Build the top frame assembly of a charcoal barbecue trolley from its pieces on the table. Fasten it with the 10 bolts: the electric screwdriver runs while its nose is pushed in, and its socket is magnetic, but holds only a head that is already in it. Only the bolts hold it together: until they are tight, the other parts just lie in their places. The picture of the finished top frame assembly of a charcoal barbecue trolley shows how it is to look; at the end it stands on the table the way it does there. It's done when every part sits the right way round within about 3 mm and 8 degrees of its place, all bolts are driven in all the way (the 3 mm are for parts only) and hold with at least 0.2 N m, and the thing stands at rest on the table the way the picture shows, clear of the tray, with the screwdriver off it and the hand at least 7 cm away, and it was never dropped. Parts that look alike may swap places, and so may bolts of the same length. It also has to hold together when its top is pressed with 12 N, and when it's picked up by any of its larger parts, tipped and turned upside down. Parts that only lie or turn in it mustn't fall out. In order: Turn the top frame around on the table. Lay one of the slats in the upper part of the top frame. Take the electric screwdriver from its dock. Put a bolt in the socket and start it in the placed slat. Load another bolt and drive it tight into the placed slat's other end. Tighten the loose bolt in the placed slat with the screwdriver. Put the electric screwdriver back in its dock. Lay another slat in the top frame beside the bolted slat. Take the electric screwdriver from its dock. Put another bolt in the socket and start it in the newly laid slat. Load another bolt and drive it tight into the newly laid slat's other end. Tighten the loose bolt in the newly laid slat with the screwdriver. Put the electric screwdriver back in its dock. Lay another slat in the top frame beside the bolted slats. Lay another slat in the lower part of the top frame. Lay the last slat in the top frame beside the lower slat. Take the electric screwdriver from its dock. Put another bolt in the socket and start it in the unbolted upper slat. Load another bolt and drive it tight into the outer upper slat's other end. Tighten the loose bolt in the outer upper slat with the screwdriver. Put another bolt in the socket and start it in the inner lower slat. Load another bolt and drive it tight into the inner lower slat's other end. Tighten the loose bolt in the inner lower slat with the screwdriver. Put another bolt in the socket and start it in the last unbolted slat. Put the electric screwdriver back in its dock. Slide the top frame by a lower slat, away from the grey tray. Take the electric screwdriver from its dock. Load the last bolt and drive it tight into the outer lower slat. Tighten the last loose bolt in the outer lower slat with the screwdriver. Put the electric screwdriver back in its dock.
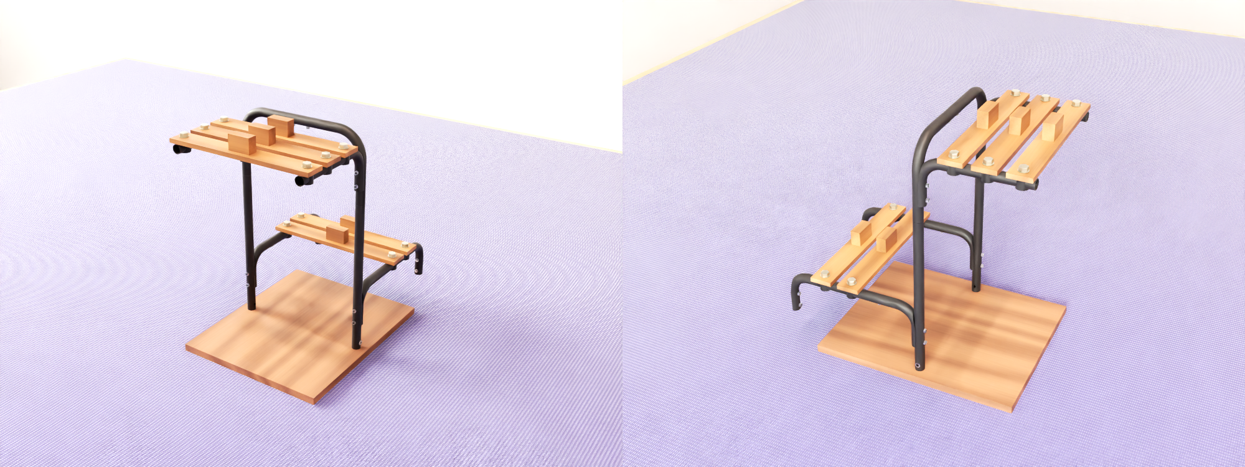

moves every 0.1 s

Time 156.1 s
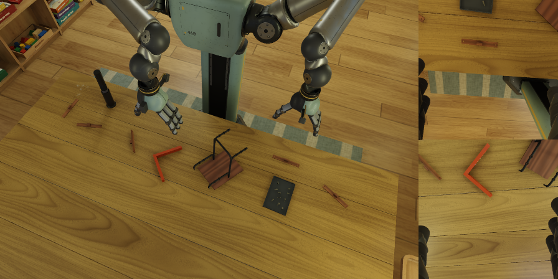C558 R459694392500600501593500463126t500425645i523574647m500574647r477574647e426619459 L580709399500600501407500537126t500576645i523426647m500426647r477426647e617608460

R499499502 L499499502
hold
hold
L500499501
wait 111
L499498502
R500495502 L499494502
R500488502e502489499 L500487501e499488498
R499480502e501481498 L500480501e500480496
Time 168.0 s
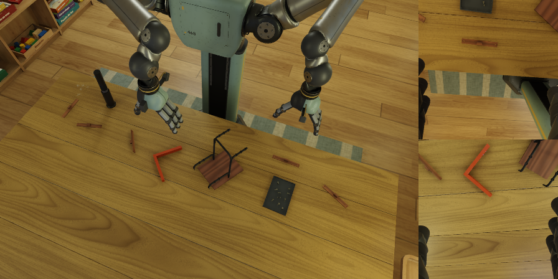C558 R459691392500600501593500463126t500425645i523574647m500574647r477574647e427618459 L580707399500600501407500537126t500576645i523426647m500426647r477426647e617606461

R499474501e500475497 L499475502e500474495
R499472501e501472497 L499472502e500471496
R500469502e501468498 L499468502e500467496
R500467502e499466497 L499466502e502464495
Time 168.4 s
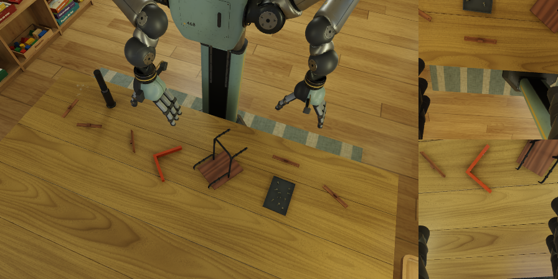C558 R459679392500600500593500463126t500425645i523574647m500574647r477574647e427606460 L580695399500600501407500537126t500576645i523426647m500426647r477426647e616595461

R500466502e498464495 L500466502e503462493
R499468501e497464493 L500468502e505461491
R499472501e496466492 L500472501e506462489
R500477501e494470490 L500477502e507466488
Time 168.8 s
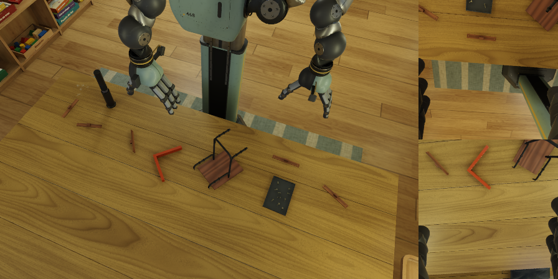C558 R459666392501600500593499463126t500425645i523574647m500574647r477574647e428594461 L580681398500600501407500537126t500576645i523426647m500426647r477426647e615583462

R500484501e493476490 L500483502e508472488
R500490501e493483491 L500490502e508479488
Re495490492 Le506487489
hold
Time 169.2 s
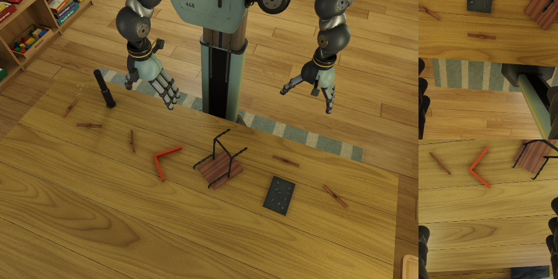C558 R459661392500600501593500463126t500425645i523574647m500574647r477574647e427587459 L580677399500600501407500537126t500576645i523426647m500426647r477426647e617576460

R499500502
hold
hold
hold
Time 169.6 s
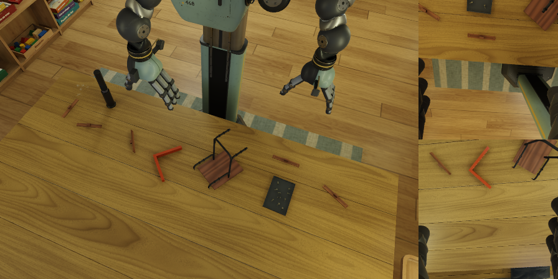C558 R459661392500600501593500463126t500425645i523574647m500574647r477574647e426587459 L580677399500600501407500537126t500576645i523426647m500426647r477426647e617576460

hold
hold
hold
hold
B499503500
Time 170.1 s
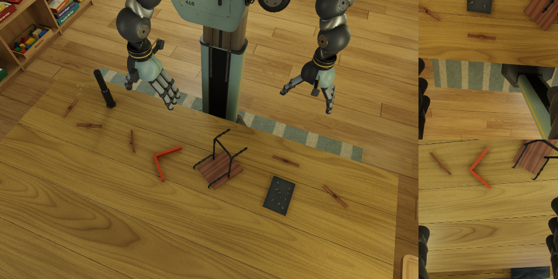C558 R459661392500600501593500463126t500425645i523574647m500574647r477574647e426587459 L580677398500600501407500537126t500576645i523426647m500426647r477426647e617576460

B497511500
B494522501
B490532501
B488541501
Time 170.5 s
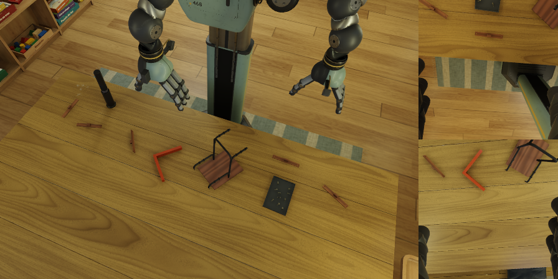C558 R469661391501600501593500463126t500425645i523574647m500574647r477574647e435587458 L590676398500600501407500537126t500576645i523426647m500426647r477426647e626576459

B486548501
B484553502
B483556502
B483556501
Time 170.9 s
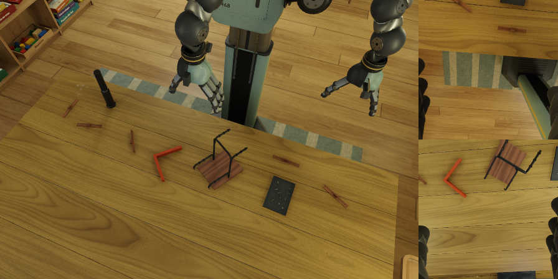C558 R495661388500600501593500463126t500425645i523574647m500574647r477574647e459587455 L616677396500600501407499537126t500576645i523426647m500426647r477426647e650576458

B484554501
B485552502
B487546502
B489538501
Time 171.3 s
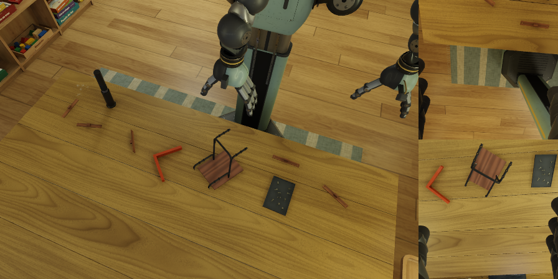C558 R518661386500600501593500464126t500425645i523574647m500574647r477574647e482587453 L639677394499600501407499536126t500576645i523426647m500426647r477426647e673576456

B492528501
B495518500
B498507500
hold
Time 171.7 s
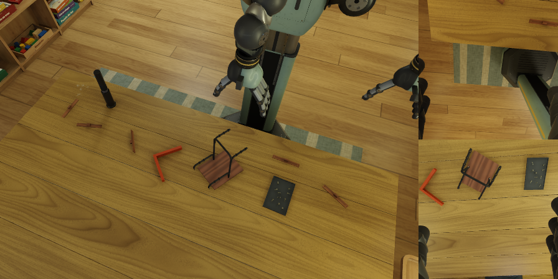C558 R525661385500600501593500464126t500425645i523574647m500574647r477574647e490587452 L645677393500600501407499536126t500576645i523426647m500426647r477426647e682576455

hold
hold
hold
hold
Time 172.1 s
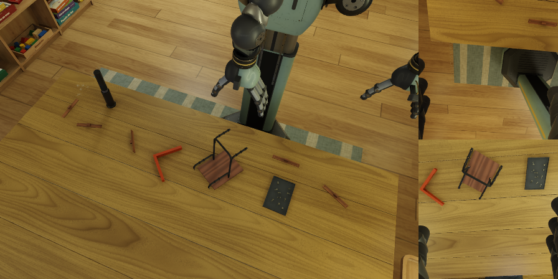C558 R524661385500600501593500464126t500425645i523574647m500574647r477574647e491587452 L645677393500600501407500536126t500576645i523426647m500426647r477426647e682576455

hold
hold
hold
hold
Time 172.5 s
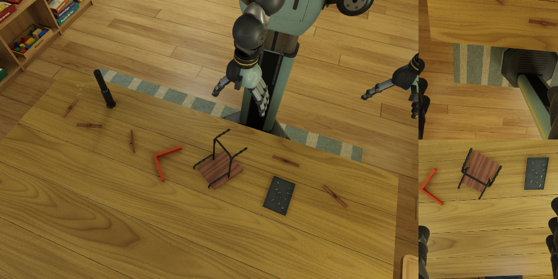C558 R524661385500600501593500464126t500425645i523574647m500574647r477574647e491587452 L645677393500600501407500536126t500576645i523426647m500426647r477426647e682576455

hold
hold
hold
hold
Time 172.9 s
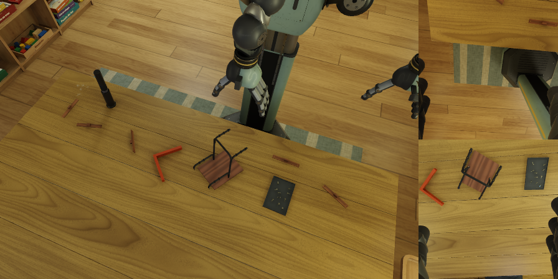C558 R524661385500600501593500464126t500425645i523574647m500574647r477574647e491587452 L645677393500600501407499536126t500576645i523426647m500426647r477426647e682576455

R499499502
hold
L500499502500499500500
L501500502500497501500
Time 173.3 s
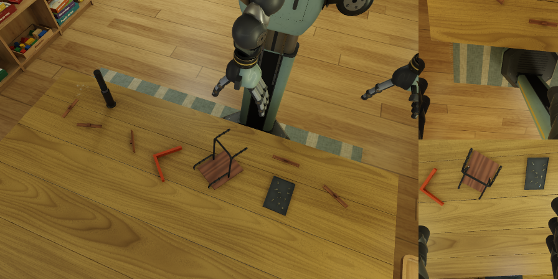C558 R524661385500600501593500464126t500425645i523574647m500574647r477574647e491587452 L645677393500600501406499535126t500576645i523426647m500426647r477426647e682576455

L502501501499495502500
L503502501499493503500
L504502502500490504500
L504504502500487505500
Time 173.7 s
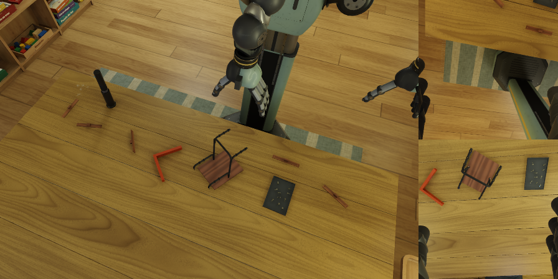C558 R524661385500600501593500464126t500425645i523574647m500574647r477574647e491587452 L647678393494600500403494523126t500576645i523426647m500426647r477426647e685579457

L504505502500485506500e516517504
L504507502501484506500
L503509503501482507500e518522503
L500512503502481508500e519527503
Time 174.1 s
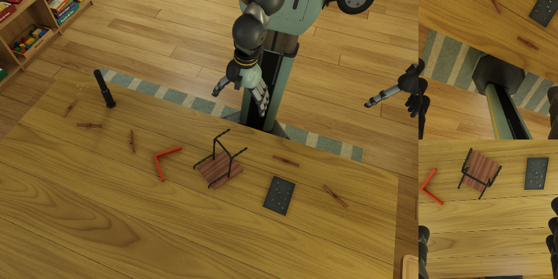C558 R524661385500600501593500464126t500425645i523574647m500574647r477574647e491587452 L648682393484599498401484498126t500576645i523426647m500426647r477426647e693587460

L498513502503480509500e518530502
L496515502505479510500e518532500
L492516502506479510500e517533497
L487518502507479510500e515536494
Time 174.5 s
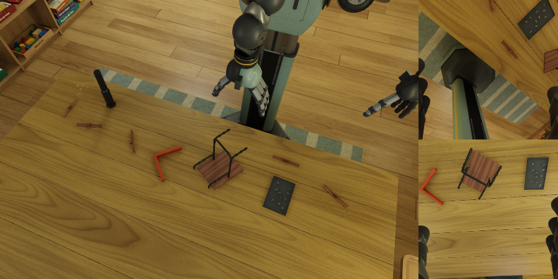C558 R524661385500600501593500464126t500425645i523574647m500574647r477574647e491587452 L645689394470595499411471465126t500576645i523426647m500426647r477426647e700600461

L483519501508479510500e513538492
L479519501510480510500e510539488
L474519501512480510500e508540484
L470518500512482508500e504539480
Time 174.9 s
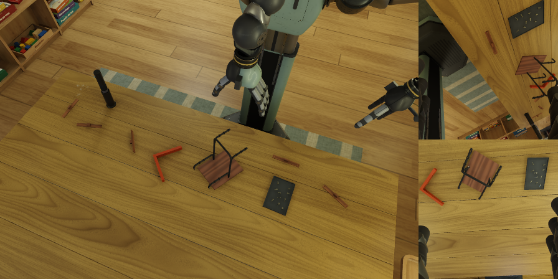C558 R524661385500600501593500464126t500425645i523574647m500574647r477574647e490587452 L636698393456590503431467436126t500576645i523426647m500426647r477426647e705616457

L466517500513484507500e500537477
L463516501514484506500e496536473
L461513501514485504500
L459510501514487502500e489525467
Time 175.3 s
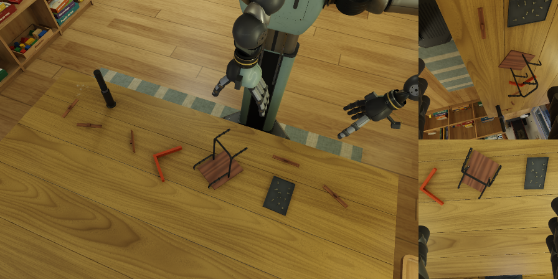C558 R524661385500600501593500464126t500425645i523574647m500574647r477574647e490586451 L619704393448585510450479416126t500576645i523426647m500426647r477426647e704630446

L460510503515489500500
L462506501513490499500e483518465
L463505502512490496500e480509464
Re503502498 L466504503511490494500e477503464
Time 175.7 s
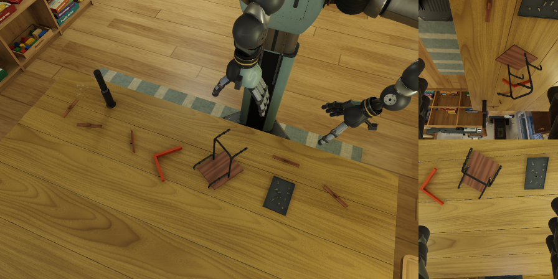C558 R524661385500600501593500464126t500425645i523574647m500574647r477574647e490586451 L603708394448584519463498407126t500576645i523426647m500426647r477426647e697638431

L469502502510490492500e476499466
L472499501509490490500e473492464
Re504502499 L477499499507490488500e472487468
L482501498505490487500e474485472
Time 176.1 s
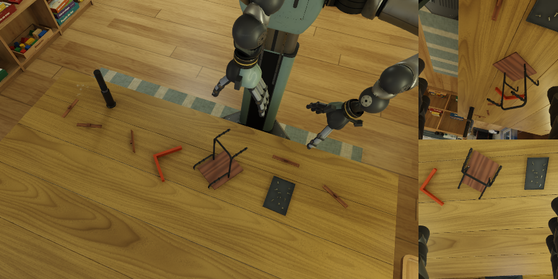C558 R524662385500600501593500464126t500425645i523574647m500574647r477574647e490586451 L593709393459588522478514403126t500576645i523426647m500426647r477426647e687636417

Re506504500 L488498496503490487500e474482476
L492495495501490487500e475477479
L495496494499489487500e475475482
L498496492498489487500e476476485
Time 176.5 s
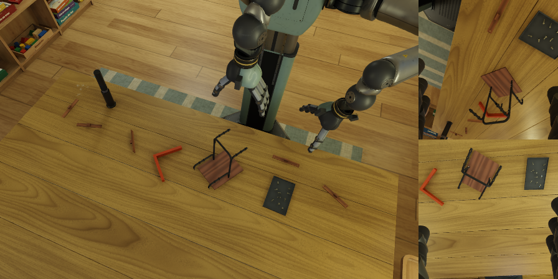C558 R524661385500600501593500464126t500425645i523574647m500574647r477574647e491587452 L590708390473595518497518402126t500576645i523426647m500426647r477426647e676627408

L501494490497489488500e477475488
L503493489497489488500e479474491
L505493489496490489500e480476494
L507491489495490490500e482477496
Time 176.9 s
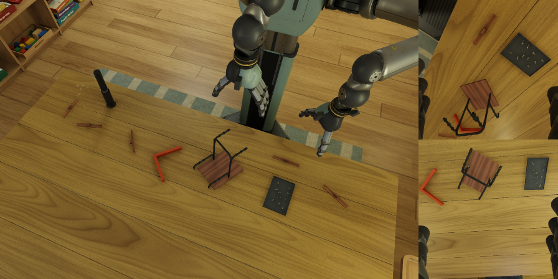C558 R524661385500600501593500464126t500425645i523574647m500574647r477574647e491587452 L593706384487599510515512402126t500576645i523426647m500426647r477426647e668616405

L507491490495491491500e485479497
L507492491495492493500e486482498
L506492492496493494500
L505493493496494495500e490487499
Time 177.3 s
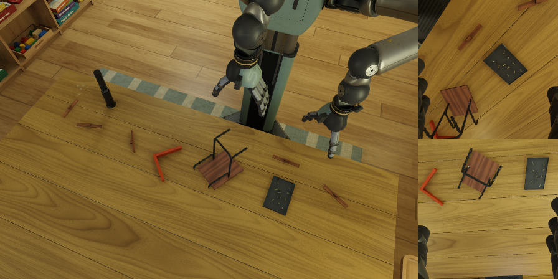C558 R524661385500600501593500464126t500425645i523574647m500574647r477574647e491587452 L596702380497600503528504404126t500576645i523426647m500426647r477426647e663608405

L504494495497495496500
L502496498498497497500
L501497500
hold
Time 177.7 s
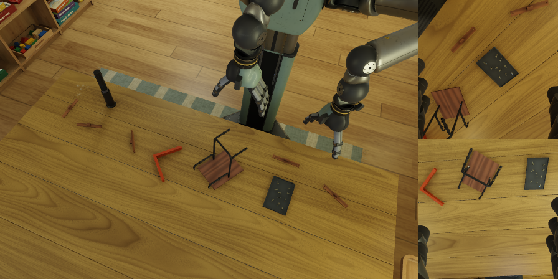C558 R524661385500600501593500464126t500425645i523574647m500574647r477574647e491586452 L597701378500600500532500405126t500576645i523426647m500426647r477426647e661605405

L500499501
hold
hold
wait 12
R498502503500498500500t500501500i500499500m500499500r500499500 L501501501
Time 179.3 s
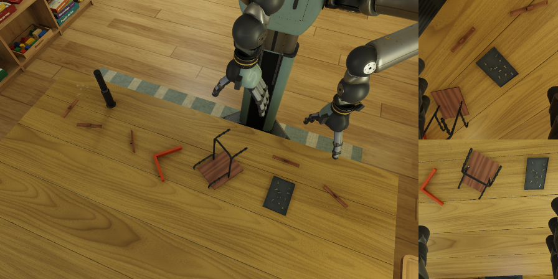C558 R524661385500600501593500464126t500425645i523574647m500574647r477574647e490586452 L597701378500600500531500405126t500576645i523426647m500426647r477426647e661605405

R497507504500496500500 L504504501
R495515505500492500500t500502500i500499500m500499500r500499500e495500503 L509510502e504504501
R492524507500487500500t500504502i500498501m500498501r500498501e493497506 L513516501
R490531510500483500500t500511504i500494502m500494502r500494502 L517520500
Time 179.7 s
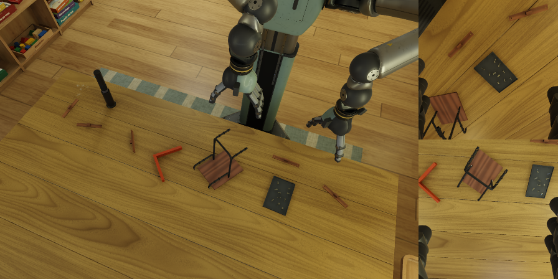C558 R522670387500600501598501479126t500428646i523572647m500572647r477572647e488586453 L602707378500600500532500405126t500576645i523426647m500426647r477426647e664607405

R488537512499480499500t500518505i500491503m500491503r500491503e482509502 L521524500
R487541513499478499500t500517504i500491502m500491502r500491502 L521524500
R487542513500477500500t500517503i500492502m500492502r500492502 L518520500
R487541512500477500500t500509501i500495501m500495501 L513514500
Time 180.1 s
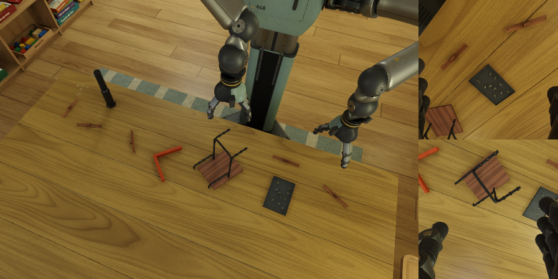C558 R516688392500600501599500512097t500447651i523561650m500561650r477561650e480591454 L611717377500600500532500405126t500576645i523426647m500426647r477426647e670614407

R486541512500478499500t500509499i500495500m500495500r500495500 L509510501
R486542513500478499500t500504499i500497500m500497500r500497500 L505505501
R487541513499478500500t500506498i500496499m500496499r500496499
R488537512499480500500t500504498i500496499m500496499r500496499e493513496
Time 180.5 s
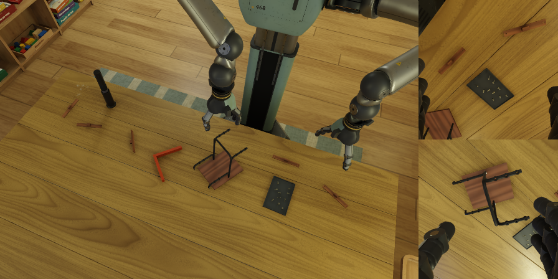C558 R511706396500600501590500544085t500454650i523556650m500556650r477556650e473598452 L612719377500600500531500405126t500576645i523426647m500426647r477426647e672616407

R491531510500482500500t500507498i500494499m500494499r500494499
R494523508500487500500t500505498i500495499m500495499r500495499e494515496
R495515506499492500500t500510497i500492499m500492499r500492499
R496508504500496500500t500510497i500492499m500492499r500492499
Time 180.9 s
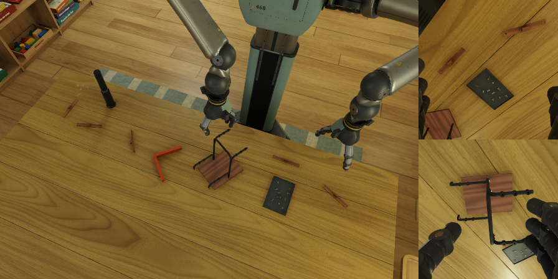C558 R508715399500600500581500559068t500462647i523548649m500548649r477548649e471603451 L613719377500600500532500405126t500576645i523426647m500426647r477426647e672616407

R498502502500498500500t500484497i500504498m500504498r500504498 L499498502
Rt500482498
hold
Rt500492499
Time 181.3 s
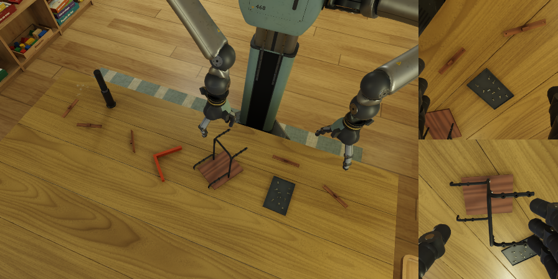C558 R508716399500600501580500560087t500448645i523552647m500552647r477552647e471603451 L613719377500600500531500405126t500576645i523426647m500426647r477426647e672616407

hold
hold
R499499502
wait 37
R500500501t500501500i500499500m500499500r500499500
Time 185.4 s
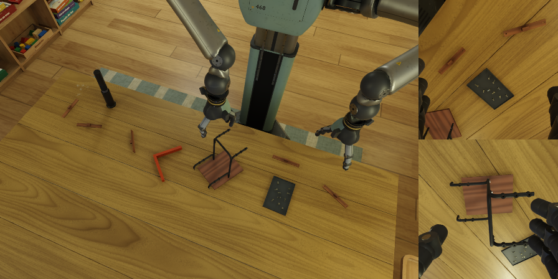C558 R508716399500600501580500559090t500446645i523553647m500553647r477553647e471603451 L612719377500600500532500405126t500576645i523426647m500426647r477426647e672616407

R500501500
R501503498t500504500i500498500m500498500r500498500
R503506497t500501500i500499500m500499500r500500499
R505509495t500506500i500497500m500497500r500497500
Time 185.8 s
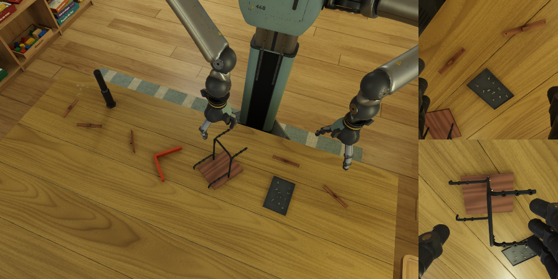C558 R509718398500600501580499559086t500448645i523551647m500551647r477551646e472605450 L612719377500600500532500405126t500576645i523426647m500426647r477426647e672616407

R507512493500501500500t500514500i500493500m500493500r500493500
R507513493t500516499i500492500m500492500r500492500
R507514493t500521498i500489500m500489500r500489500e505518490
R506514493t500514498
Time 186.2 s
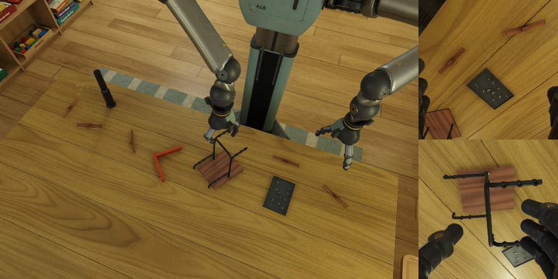C558 R513724394500600501581499559058t500466644i523541647m500541647r477542646e475610446 L613719377500600500532500405126t500576645i523426647m500426647r477426647e672616407

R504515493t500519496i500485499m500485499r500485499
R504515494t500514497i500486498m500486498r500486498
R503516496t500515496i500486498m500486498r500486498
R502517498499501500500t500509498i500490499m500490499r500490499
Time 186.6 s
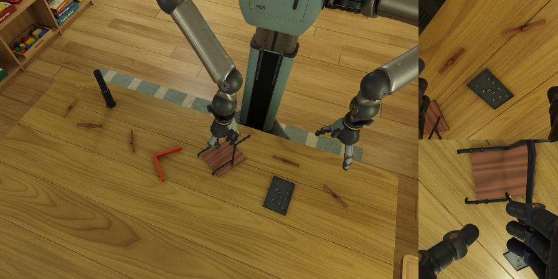C558 R514731391500600501581499559025t500483640i523526645m500526645r477526645e478616443 L613719377500600500532500405126t500576645i523426647m500426647r477426647e672615407

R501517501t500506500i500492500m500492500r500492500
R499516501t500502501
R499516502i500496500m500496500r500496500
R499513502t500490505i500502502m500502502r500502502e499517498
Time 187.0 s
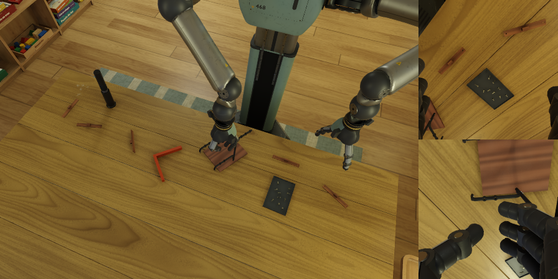C558 R514738391500600501581500558016t500485641i523519645m500519645r477519645e479622441 L612719377500600500532500405126t500576645i523426647m500426647r477426647e672615407

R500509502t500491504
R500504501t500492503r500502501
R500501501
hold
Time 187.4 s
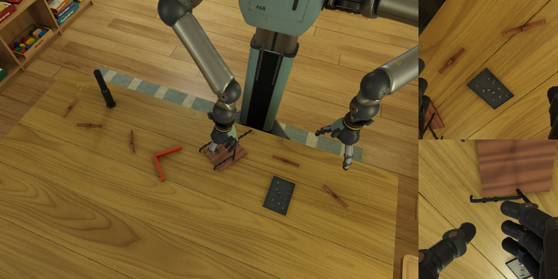C558 R515740391500600500581500558028t500477645i523522647m500522647r477522646e478625441 L613719377500600500532500405126t500576645i523426647m500426647r477426647e672616408

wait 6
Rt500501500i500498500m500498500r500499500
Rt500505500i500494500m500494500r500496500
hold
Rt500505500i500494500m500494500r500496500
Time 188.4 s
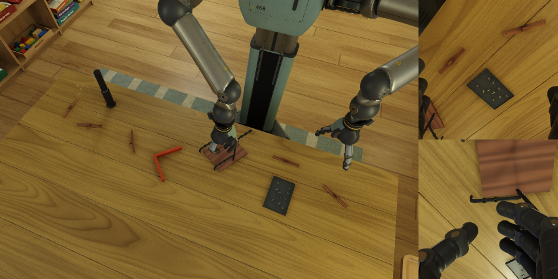C558 R514740391500600500581500558019t500480645i523517647m500517647r477518646e478625441 L612719377500600500532500405126t500576645i523426647m500426647r477426647e672616408

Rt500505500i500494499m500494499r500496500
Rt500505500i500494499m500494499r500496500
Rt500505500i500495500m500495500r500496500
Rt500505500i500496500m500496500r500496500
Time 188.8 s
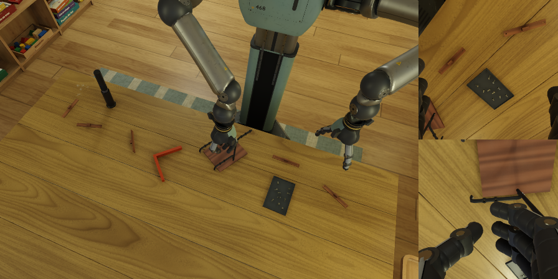C558 R514740391500600500581500558008t500486645i523511647m500511647r477514646e478625441 L612719377500600500532500405126t500576645i523426647m500426647r477426647e672616408

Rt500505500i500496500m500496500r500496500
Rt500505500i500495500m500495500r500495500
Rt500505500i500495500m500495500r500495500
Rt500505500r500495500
